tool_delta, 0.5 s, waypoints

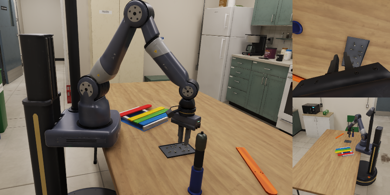R 171 438 808, -1 100 0, -74 -1 68, 18. Base. Camera 522, 1 30 95, 100 -4 0

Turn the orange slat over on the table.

R500498501500500500500 B566390501
